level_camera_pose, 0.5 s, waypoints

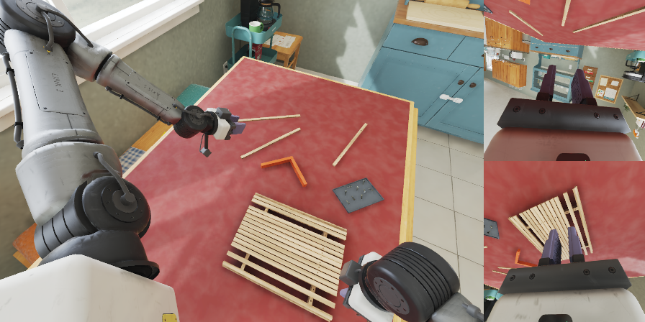R 222 486 33, 1 100 -1, -59 0 -81, 16. L -15 488 502, 73 50 47, -54 0 84, 29. Base. Head 69 54. Camera 679, 0 81 59, 100 0 0
R555621258501600499441500419016 L496622375573550547446500584029 B500500500 E500500

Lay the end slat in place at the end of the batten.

L496622376 B500500604
